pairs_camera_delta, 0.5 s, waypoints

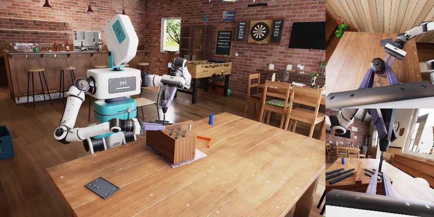R -3 104 1258, 95 6 30, 27 29 -92, 16. L 7 -22 1216, -35 91 -21, -83 -20 53, 34. Base. Camera 1457, 4 -95 -30

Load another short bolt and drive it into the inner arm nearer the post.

R: position x=-4 y=+0 z=+1 rotation rx=+0.1 ry=+0.0 rz=-0.2 grip=-4 | L: position x=+0 y=-1 z=-1 rotation rx=-0.2 ry=-0.1 rz=+0.0 grip=-10 | base forward=+0 left=+0 turn_left=+0.0
